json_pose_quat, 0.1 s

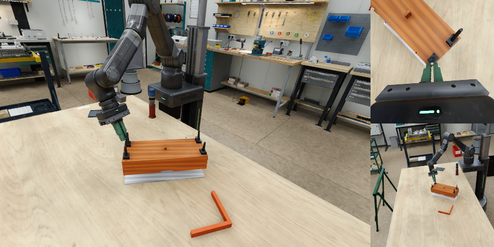R 579 328 144, -13 40 -91, 96 29 0, 6. Base. Camera 852 920 552, -63 -61 -48, -72 69 7
{"arm": {"position": [0.579, 0.328, 0.144], "rotation": [0.174, -0.580, -0.785, -0.128], "gripper": 0.006}, "base": [0.000, 0.000, 0.000]}

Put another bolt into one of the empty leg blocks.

{"arm": {"position": [0.579, 0.329, 0.142], "gripper": 0.000}}
